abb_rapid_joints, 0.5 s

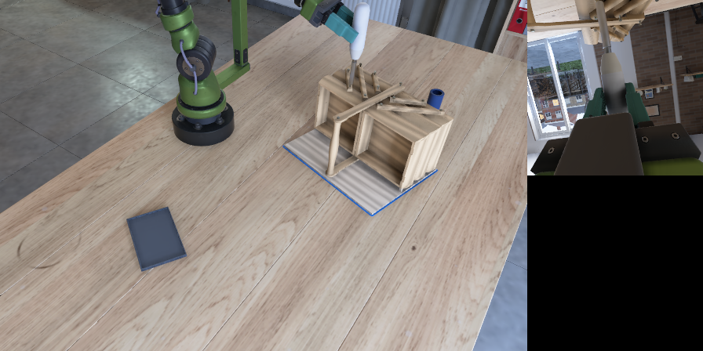R joints -30 -20 16 136 -92 45 -87, 338 162 1076, 92 -1 -39, 1 100 0, 33. Camera 708 -728 1533, -41 59 -69, 82 57 1
MoveAbsJ [-30.3,-20.0,16.2,136.3,-91.8,45.4,-86.6], vmax, fine, tool0;
g_MoveTo 33.2;

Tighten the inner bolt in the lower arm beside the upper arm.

MoveAbsJ [-30.3,-19.6,16.0,136.4,-90.9,45.2,-87.2], vmax, fine, tool0;
g_MoveTo 0.0;
